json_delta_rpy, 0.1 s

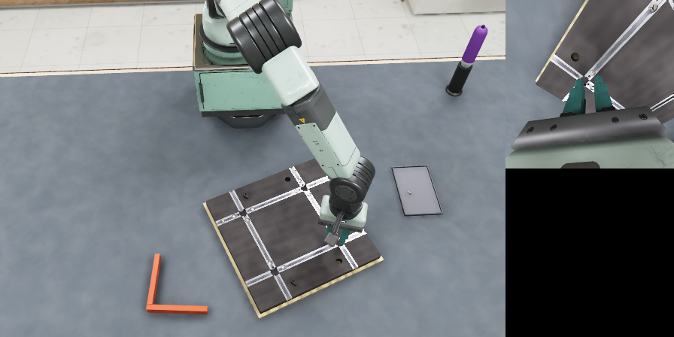R 469 189 52, 2 0 -100, -28 -96 0, 20. Camera 1001 -31 1071, -58 3 -81, 5 100 0

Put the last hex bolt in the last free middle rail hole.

{"arm": {"position": {"x": -15.4, "y": 13.3, "z": 1.3}, "rotation": {"roll": 0.1, "pitch": -0.4, "yaw": 3.5}}}
